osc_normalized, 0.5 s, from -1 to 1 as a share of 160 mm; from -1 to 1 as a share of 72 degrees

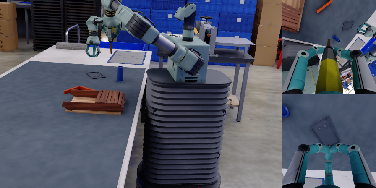R 572 -456 135, 0 4 -100, 80 -60 -2, 0, tips 0 -7 132, 6 4 133, -6 3 132. L 456 -30 354, -4 -50 -87, 77 -56 29, 27, tips 0 21 145, 18 -12 145, -18 -11 146. Base. Camera 482 1782 652, -11 -94 -33, -99 10 5

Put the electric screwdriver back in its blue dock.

[0.010, -0.029, -0.473, -0.013, 0.001, 0.003, 1.00, 0.000, 0.000, 0.000, 0.000, 0.000, 0.000, 0.000, 0.000, 0.000, 0.000, 0.000, 0.000, 0.000, 0.000, 0.000, 0.84, 0.000, 0.000, 0.000, 0.000, 0.000, 0.000, -0.005, 0.006, 0.000, 0.000, 0.000, 0.000]
